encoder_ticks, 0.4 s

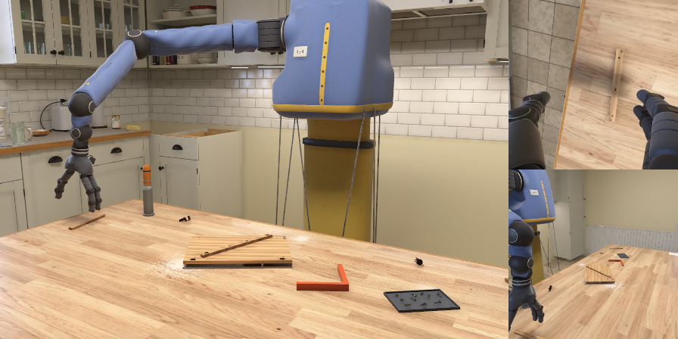R joints 87 56 -123 75 -58 -4 11, 770 -678 87, 3 -17 -98, -18 97 -18, 150, tips 0 -87 177, 15 86 178, -15 85 178. Torso joints 872. Base. Camera 1829 785 523, -83 -53 -19, -53 84 0
3042,2687,651,2907,1392,2007,2176,150,0,-87,177,15,86,178,-15,85,178,872,0,0,2048

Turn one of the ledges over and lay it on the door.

3030,2687,648,2860,1408,2019,2127,150,0,-88,177,15,86,178,-15,86,178,872,0,0,2048
